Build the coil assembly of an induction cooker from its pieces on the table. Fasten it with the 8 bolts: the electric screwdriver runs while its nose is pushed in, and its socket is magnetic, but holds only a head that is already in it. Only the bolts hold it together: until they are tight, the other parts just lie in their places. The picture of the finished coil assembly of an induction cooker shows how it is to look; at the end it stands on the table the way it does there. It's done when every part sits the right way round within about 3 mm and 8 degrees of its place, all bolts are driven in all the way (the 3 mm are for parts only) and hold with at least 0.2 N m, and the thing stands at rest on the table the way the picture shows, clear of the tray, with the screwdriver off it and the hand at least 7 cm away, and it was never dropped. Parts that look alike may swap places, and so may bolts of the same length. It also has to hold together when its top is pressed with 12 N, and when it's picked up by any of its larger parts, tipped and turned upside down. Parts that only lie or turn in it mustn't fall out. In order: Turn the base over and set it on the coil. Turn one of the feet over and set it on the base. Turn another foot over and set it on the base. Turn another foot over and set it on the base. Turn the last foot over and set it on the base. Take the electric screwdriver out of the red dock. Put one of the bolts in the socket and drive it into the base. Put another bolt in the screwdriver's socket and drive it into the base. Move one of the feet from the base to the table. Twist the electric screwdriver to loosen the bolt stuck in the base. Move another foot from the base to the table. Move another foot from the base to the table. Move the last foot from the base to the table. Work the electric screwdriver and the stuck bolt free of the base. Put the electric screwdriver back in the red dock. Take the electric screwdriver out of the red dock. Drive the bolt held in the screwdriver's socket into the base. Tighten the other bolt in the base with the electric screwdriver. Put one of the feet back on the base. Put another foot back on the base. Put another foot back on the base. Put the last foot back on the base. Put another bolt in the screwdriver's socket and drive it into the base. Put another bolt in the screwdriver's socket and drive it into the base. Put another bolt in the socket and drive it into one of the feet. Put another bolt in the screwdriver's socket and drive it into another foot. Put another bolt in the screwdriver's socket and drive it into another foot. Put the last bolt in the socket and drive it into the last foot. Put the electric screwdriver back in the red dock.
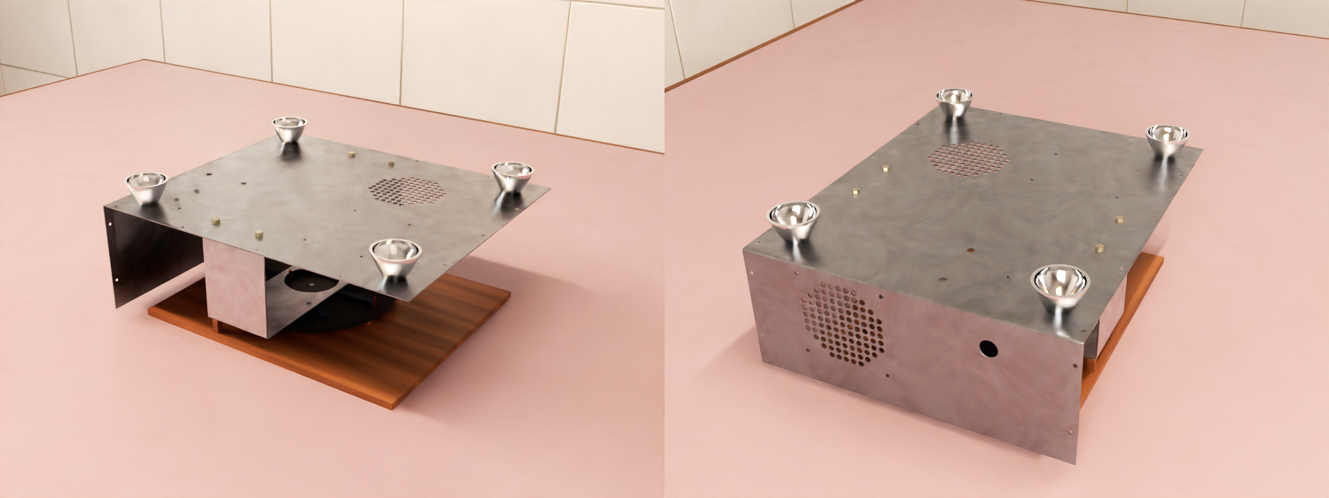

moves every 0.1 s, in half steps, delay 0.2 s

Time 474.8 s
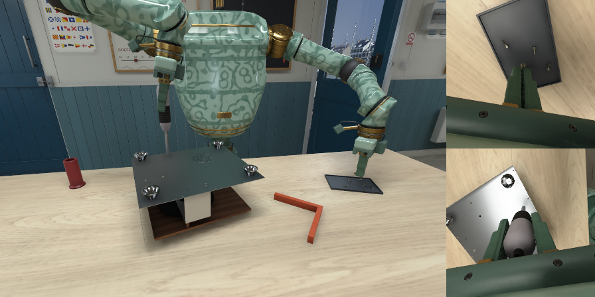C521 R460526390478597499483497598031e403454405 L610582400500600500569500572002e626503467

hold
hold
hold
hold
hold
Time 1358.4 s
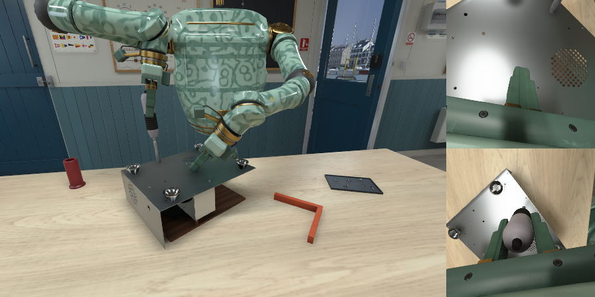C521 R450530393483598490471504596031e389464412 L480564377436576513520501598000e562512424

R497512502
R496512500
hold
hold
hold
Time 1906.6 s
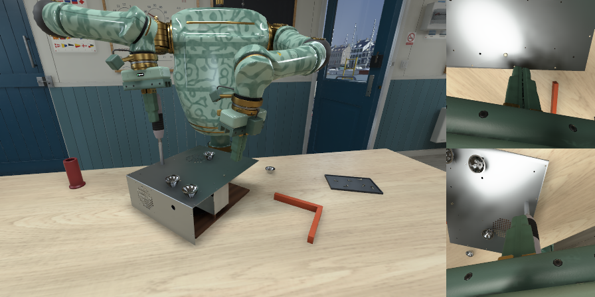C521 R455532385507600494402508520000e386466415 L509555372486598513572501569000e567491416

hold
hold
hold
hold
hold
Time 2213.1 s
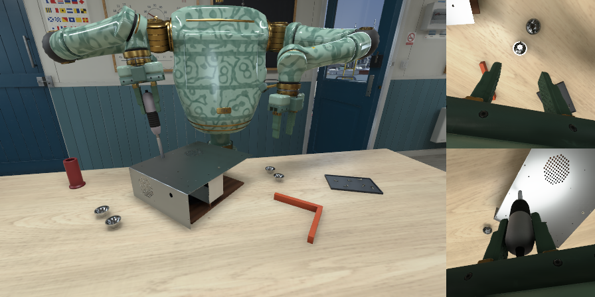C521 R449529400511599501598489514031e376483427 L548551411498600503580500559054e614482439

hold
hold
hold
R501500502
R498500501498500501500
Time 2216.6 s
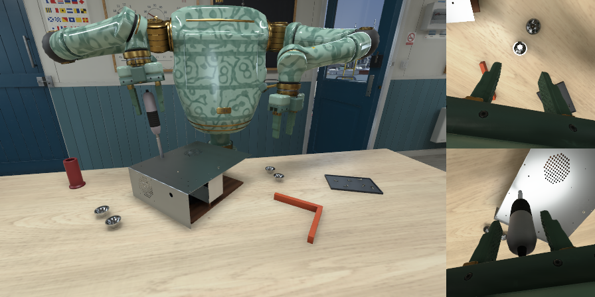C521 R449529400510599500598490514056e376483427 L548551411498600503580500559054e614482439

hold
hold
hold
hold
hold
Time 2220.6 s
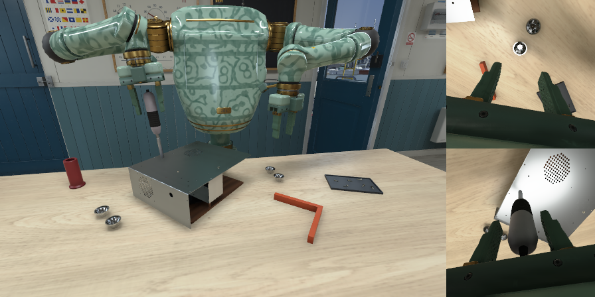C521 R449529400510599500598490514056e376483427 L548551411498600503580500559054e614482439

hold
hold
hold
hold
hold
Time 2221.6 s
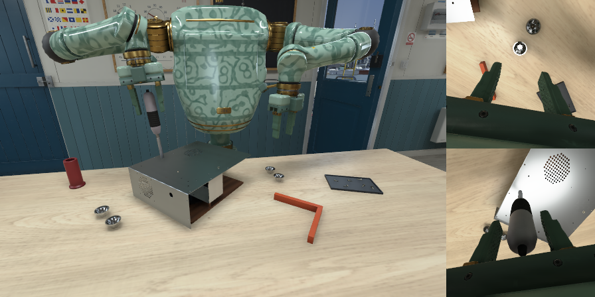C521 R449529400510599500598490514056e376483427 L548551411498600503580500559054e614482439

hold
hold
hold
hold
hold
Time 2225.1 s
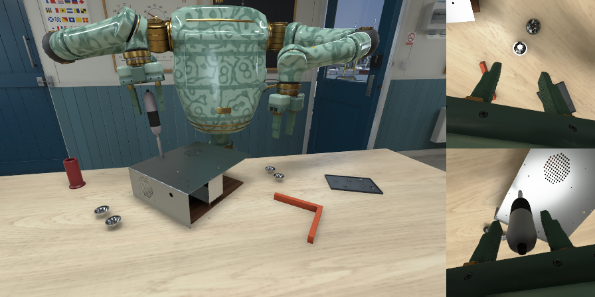C521 R449529400510599500598490514056e376483427 L548551411498600503580500559054e614482439

hold
hold
hold
hold
hold
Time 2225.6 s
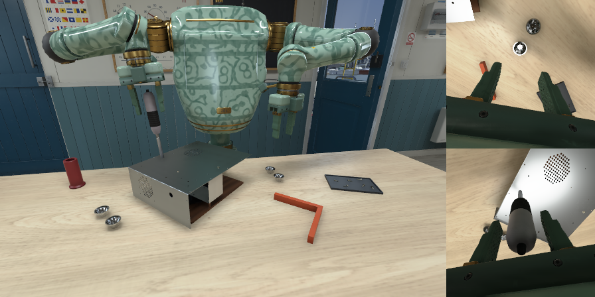C521 R449529400510599500598490514056e376483427 L548551411498600503580500559054e614482439

hold
hold
hold
hold
hold
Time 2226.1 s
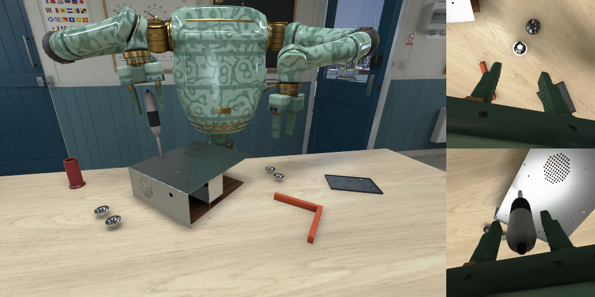C521 R449529400510599500598490514056e376483427 L548551411498600503580500559054e614482439

hold
hold
hold
hold
hold
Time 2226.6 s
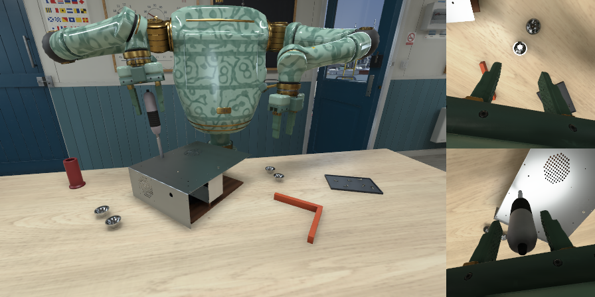C521 R449529400510599500598490514056e376483427 L548551411498600503580500559054e614482439

hold
hold
hold
hold
hold
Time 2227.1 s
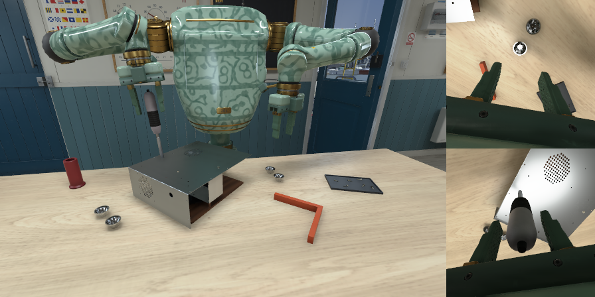C521 R449529400510599500598490514056e376483427 L548551411498600503580500559054e614482439

hold
hold
hold
hold
hold
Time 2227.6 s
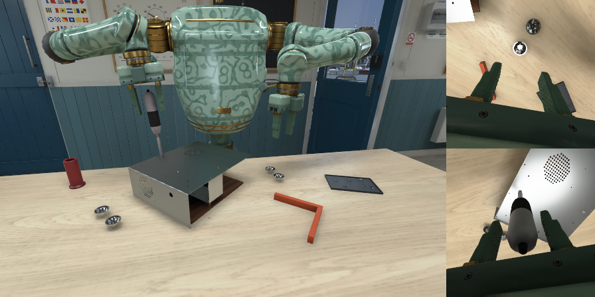C521 R449529400510599500598490514056e376483427 L548551411498600503580500559054e614482439

hold
hold
hold
hold
hold
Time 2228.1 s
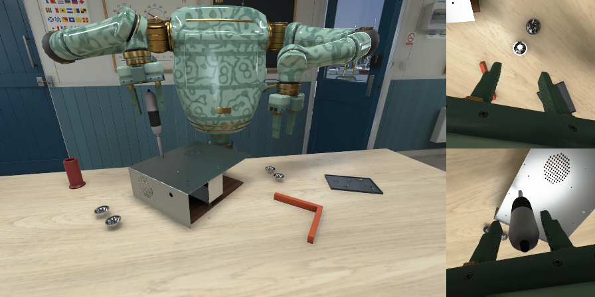C521 R449529400510599500598490514056e376483427 L548551411498600503580500559054e614482439

hold
hold
hold
hold
hold
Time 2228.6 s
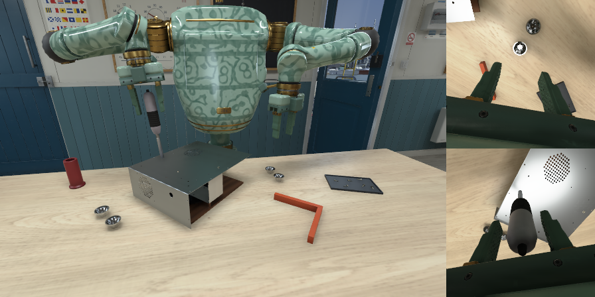C521 R449529400510599500598490514056e376483427 L548551411498600503580500559054e614482439

hold
hold
hold
hold
hold
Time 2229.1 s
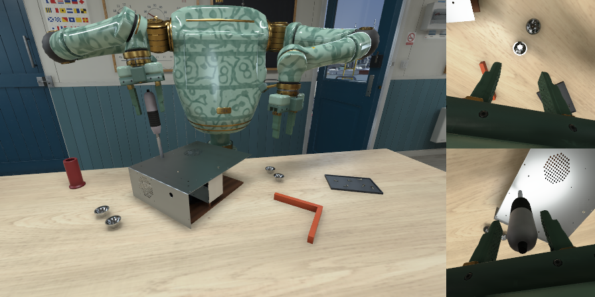C521 R449529400510599500598490514056e376483427 L548551411498600503580500559054e614482439

hold
hold
hold
hold
R498500501500498500503
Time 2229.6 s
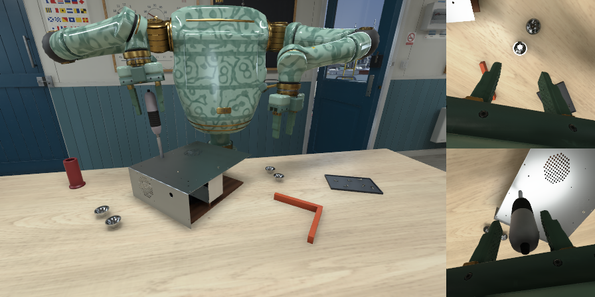C521 R449529400510599500598490514056e376483427 L548551411498600503580500559054e614482439

R500504504498488501500
R504510507496476500497
R505512509494470501500
R501512509497470502500
R501506506497470502500
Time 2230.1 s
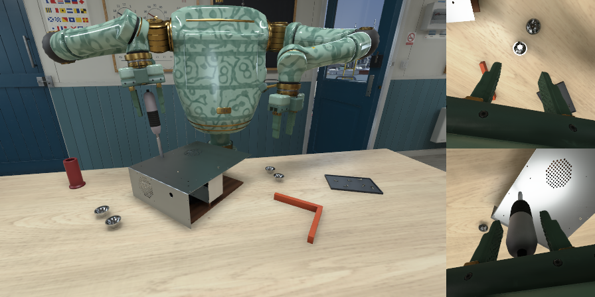C521 R449531401510600499595491529054e376483427 L548551411498600503580500559054e614482439

R499502503497470499500
R501500502497470499500
R501498502497470499500
R500498500497472499500
R498500501498474501500
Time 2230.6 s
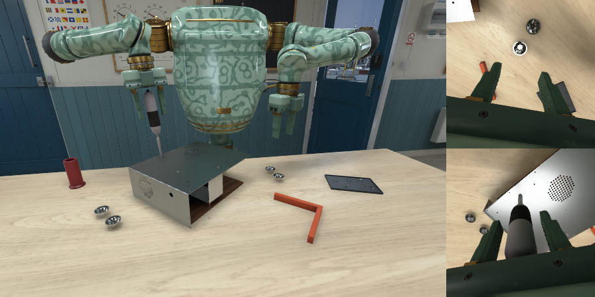C521 R449532402510600499583492556054e376482427 L548551411498600503580500559054e614482439

R498500501498484501500
hold
hold
R501500502500500500500
hold
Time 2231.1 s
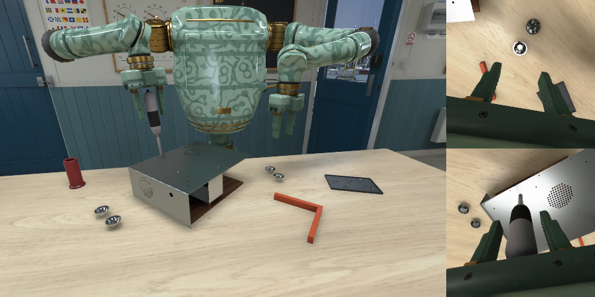C521 R449532402510600499575493566054e376482427 L548551411498600503580500559054e614482439

hold
hold
hold
hold
hold
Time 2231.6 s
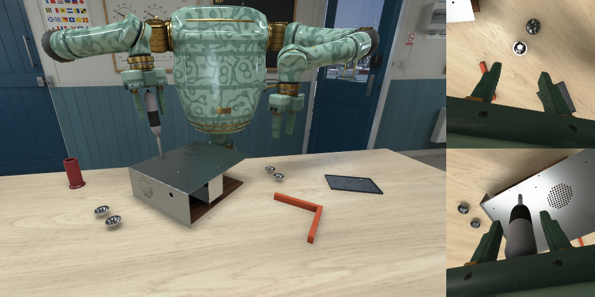C521 R449533402510600499575493566054e376482427 L548551411498600503580500559054e614482439

hold
hold
hold
hold
hold
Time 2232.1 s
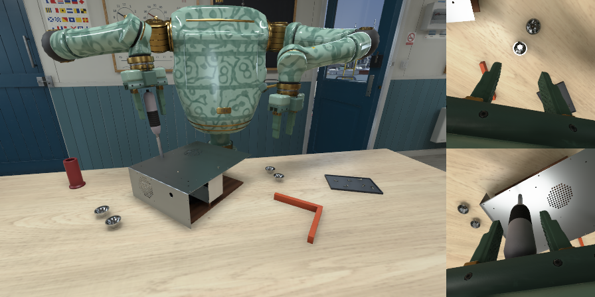C521 R449533402510600499575493566054e376482427 L548551411498600503580500559054e614482439

hold
hold
hold
hold
hold
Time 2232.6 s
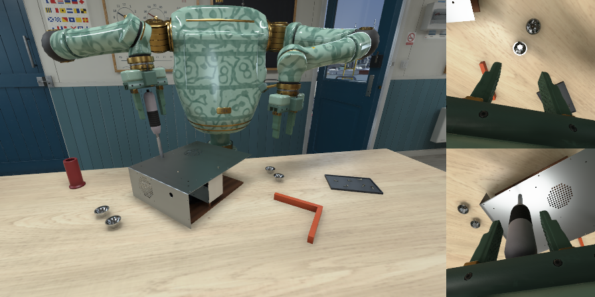C521 R449533402510600499575493566054e376482427 L548551411498600503580500559054e614482439

hold
hold
hold
hold
hold
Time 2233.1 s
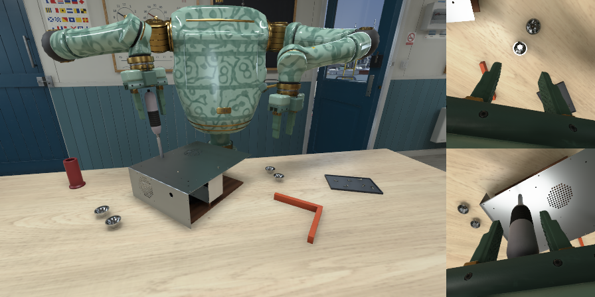C521 R449533402510600499575493566054e376482427 L548551411498600503580500559054e614482439

hold
hold
hold
hold
hold
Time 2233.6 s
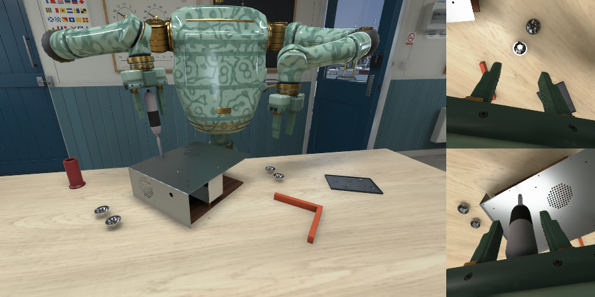C521 R449533402510600499575493566054e376482427 L548551411498600503580500559054e614482439

hold
R498500501
R498500501500500500460
R500500500500500500460
R500500500500500500460
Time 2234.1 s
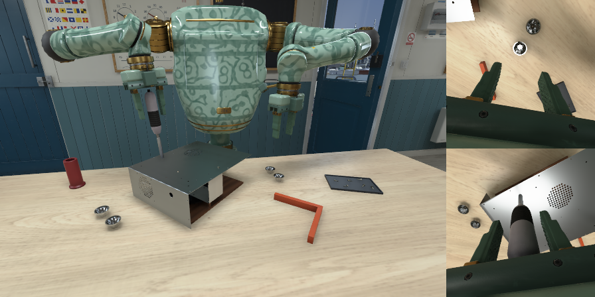C521 R449533402510600499575493566034e376482427 L548551411498600503580500559054e614482439

R501500502500500500490
R501500502500500500490
R499500503500500500490
hold
hold
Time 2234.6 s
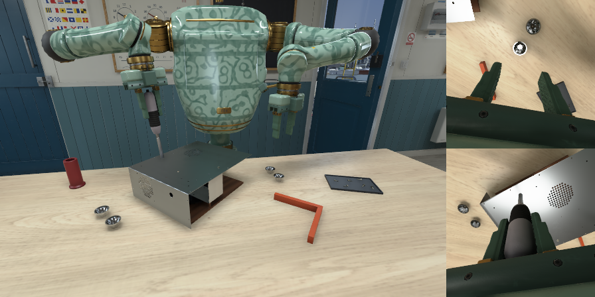C521 R449533402510599498575493566031e376482428 L548551411498600503580500559054e614482439

hold
hold
hold
hold
hold
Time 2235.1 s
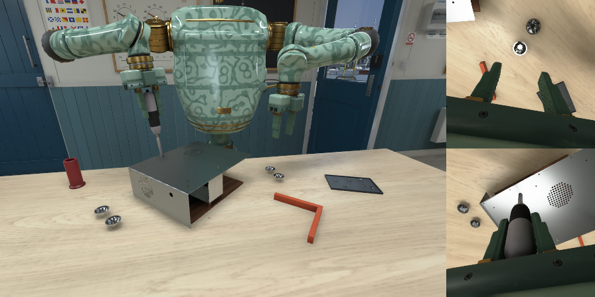C521 R449532402511599498575493566031e375482428 L548551411498600503581500559054e614482439

hold
R498500501
hold
hold
R500502500503500501500
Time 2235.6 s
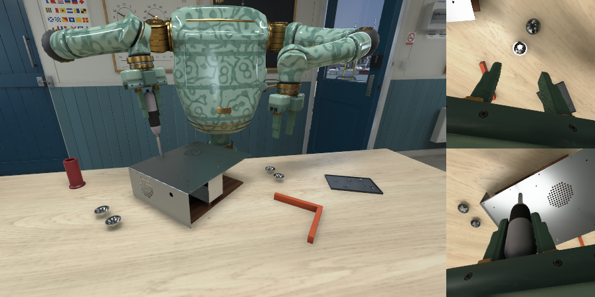C521 R449532402510599498575493566031e376482428 L548551411498600503580500559054e614482439

R497500499504498500500
R496500500506498499500
R495500499507500496500
R495500499508498493500
R496500498508498493500
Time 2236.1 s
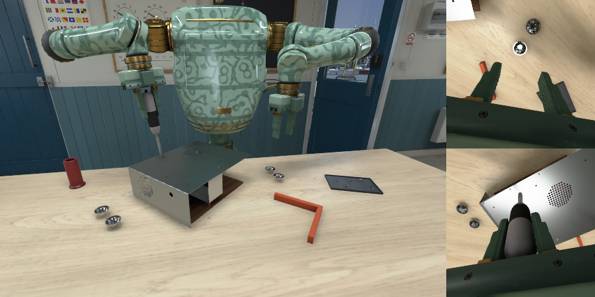C521 R448532401512599501575490566031e375482428 L548551411498600503581500559054e614482439

R498500497508500490500
hold
hold
R503502501
hold
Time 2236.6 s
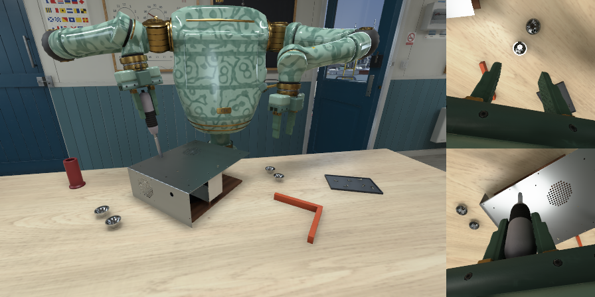C521 R447532400514599503574488566031e374481429 L548551411498600503580500559054e614482439

hold
hold
hold
hold
hold
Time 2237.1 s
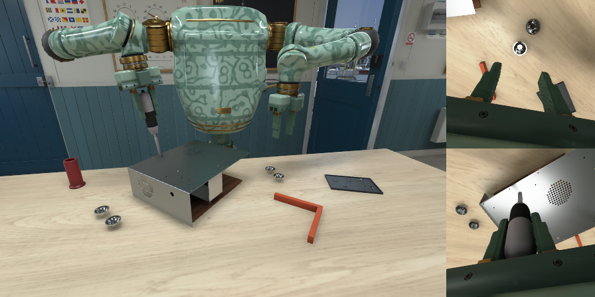C521 R448532400514599503574487566031e374481429 L548551411498600503580500559054e614482439

hold
hold
hold
hold
hold
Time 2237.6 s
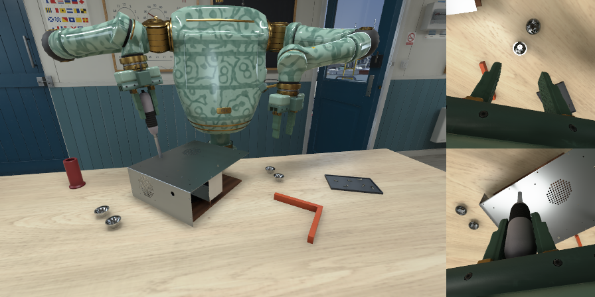C521 R447532400514599503574487566031e374481429 L548551411498600503581500559054e614482439

hold
hold
hold
hold
hold
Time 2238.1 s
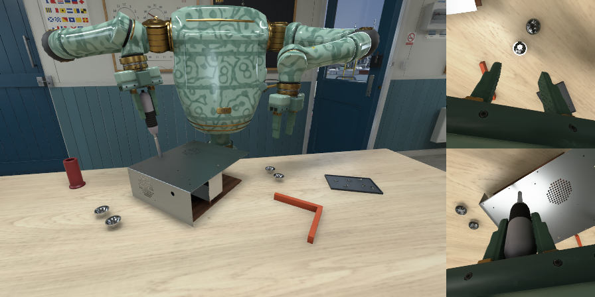C521 R448532400514599503574487566031e374481429 L548551411498600503580500559054e614482439

hold
hold
hold
hold
hold
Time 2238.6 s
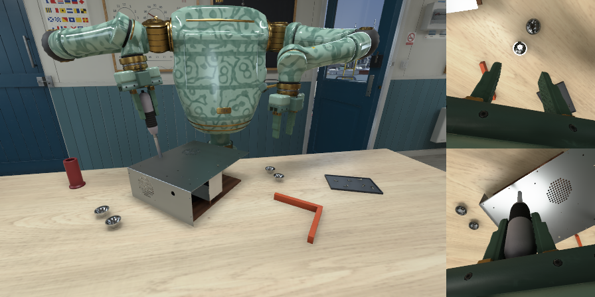C521 R447532400514599503574487566031e374481429 L548551411498600503581500559054e614482439

hold
hold
hold
hold
hold
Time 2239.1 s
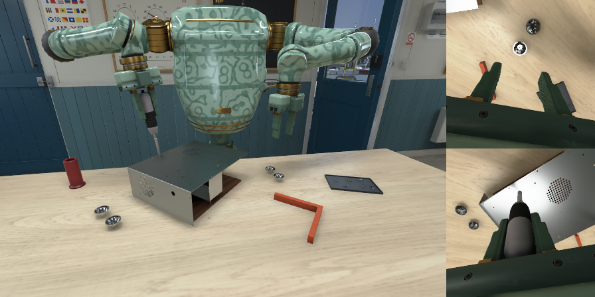C521 R448532400514599503574488566031e374481429 L548551411498600503580500559054e614482439

hold
R502500503506498494490
R502500503506498494490
R504504502508492493470
R505504501511484491500
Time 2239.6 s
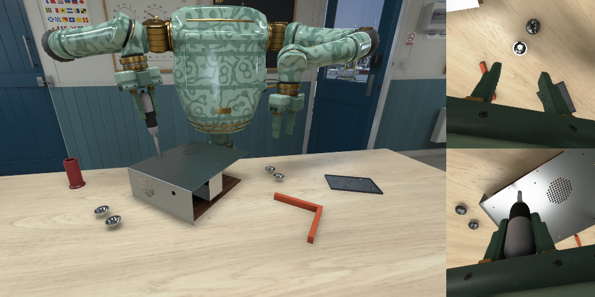C521 R448532400514599504573487567031e374481429 L548551411498600503580500559054e614482439

R504502500511480491500
R504502500509478492500
R503502501509478492500
R503502501508478493500
R504502502509478495500
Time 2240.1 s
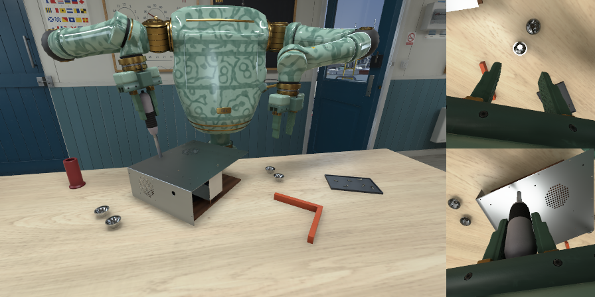C521 R448533399513599507559486579031e376481428 L548551411498600503581500559054e614482439

R504504502510480494500
R503502501509488492500
R504500502510494494500
hold
hold
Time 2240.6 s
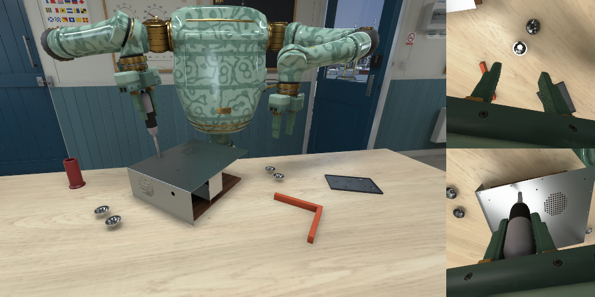C521 R448532399513599510549485586030e377481426 L548551411498600503580500559054e614482439

hold
hold
hold
hold
hold
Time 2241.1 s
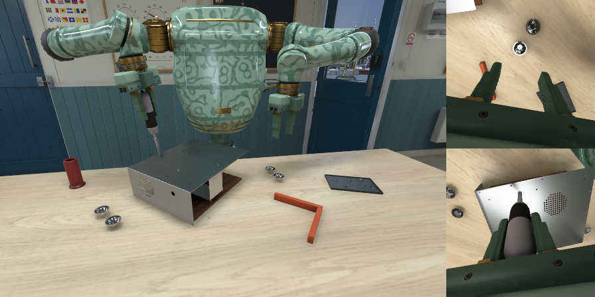C521 R448532399513599510549485586030e377481426 L548551411498600503580500559054e614482439

hold
hold
hold
hold
R501502506
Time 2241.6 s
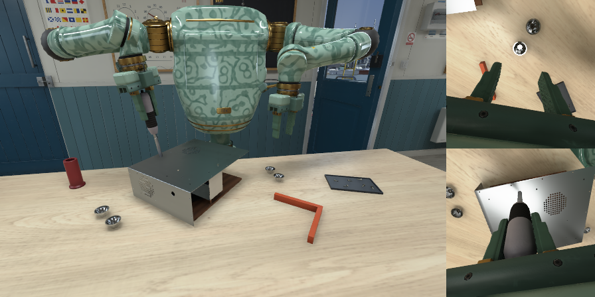C521 R448532398513599510549485586031e377481426 L548551411498600503580500559054e614482439

hold
hold
hold
hold
R502502503510498497500
